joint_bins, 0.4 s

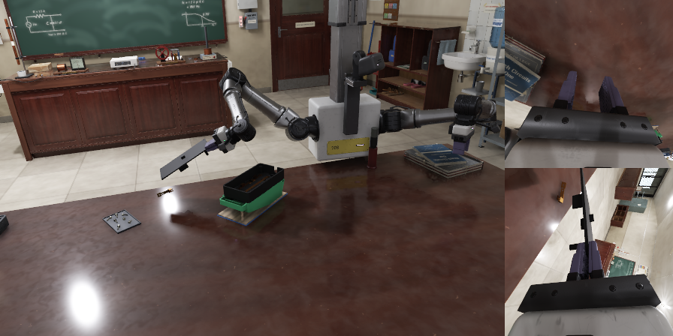R joints 23 134 -38 129 64 -99 25, 211 -654 217, -28 -86 -42, 6 -45 89, 5. L joints 108 56 -84 106 106 -107 93, 471 300 201, 1 1 -100, 64 -77 0, 39. Torso joints 95. Base. Camera 1730 -631 779, -91 9 -41, 13 99 -6

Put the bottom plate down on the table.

128 129 129 128 129 128 127 0 129 128 128 127 129 127 128 107 128 128 128 128
